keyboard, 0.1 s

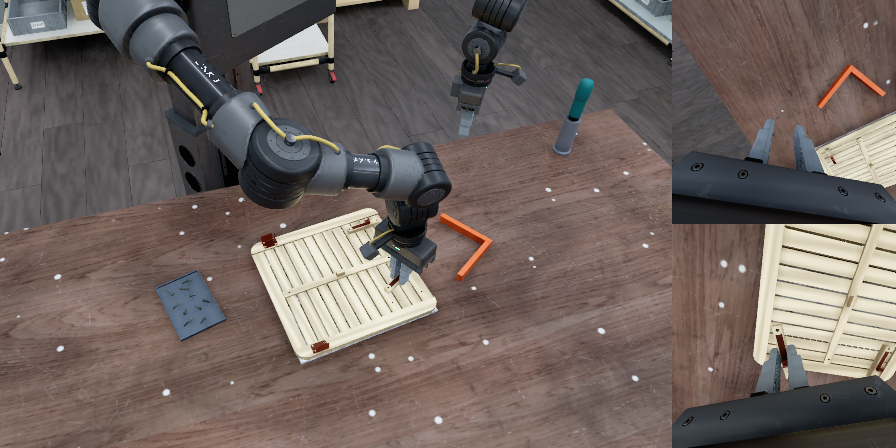R 132 909 689, 0 100 1, -74 -1 68, 11. L 295 805 1026, 0 100 0, -34 0 -94, 28. Base. Camera 1007, 1 74 67, 100 -1 0

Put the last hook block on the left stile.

R> d6 f8 w1 e5 x10
